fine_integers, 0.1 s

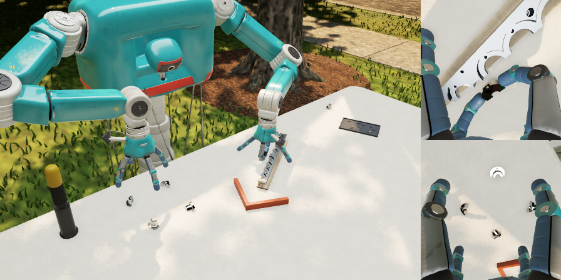R 331 -221 128, 0 0 -100, 0 100 0, 126, tips 0 -73 123, 72 0 123, 0 72 123, -72 0 123. L 366 226 16, 0 0 -100, 50 -87 0, 27, tips 0 21 111, 88 0 115, 0 -20 111, -92 0 113. Base. Camera 1072 -571 734, -67 53 -53, 62 79 0
33102,-22129,12826,-72,31388,-6,12610,0,-7255,12322,7239,0,12327,0,7237,12328,-7238,0,12328,36588,22643,1577,30330,8077,35,2737,0,2126,11092,8787,0,11509,0,-1951,11083,-9168,0,11258,0,0,0

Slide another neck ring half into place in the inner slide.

33102,-22131,12827,-30,31367,0,12610,0,-7253,12323,7235,0,12329,0,7235,12329,-7235,0,12329,36571,22599,1273,30324,8080,32,1274,0,1961,11010,8779,0,11517,0,-1723,10916,-9165,0,11277,0,2,0
